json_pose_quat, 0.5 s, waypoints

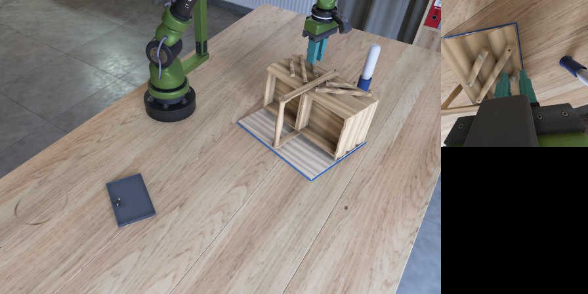R 372 248 955, 0 0 -100, 28 96 0, 20. Camera 708 -728 1533, -41 59 -69, 82 57 1
{"arm": {"position": [0.372, 0.248, 0.955], "rotation": [0.001, -0.140, -0.990, 0.000], "gripper": 0.020}}

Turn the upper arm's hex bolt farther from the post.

{"arm": {"position": [0.371, 0.248, 0.956], "rotation": [0.000, -0.140, -0.990, -0.002], "gripper": 0.001}}
